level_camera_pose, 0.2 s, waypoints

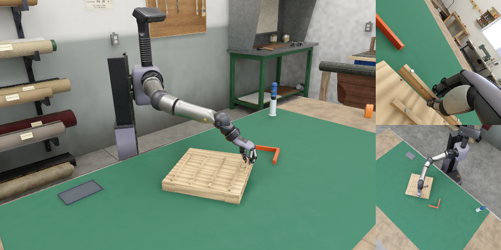R 219 583 1059, 7 100 -2, 91 -7 -41, 1, tips 13 33 104, 20 46 105, 5 47 105, -8 36 49. Base. Camera 654, -2 37 93, 100 4 0
R555646515507600498591493459001t500500500i500500500m500500500r500500500 B500500500

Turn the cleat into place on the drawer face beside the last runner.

R555646515507600498591493459000t501505498i499497499m500497499
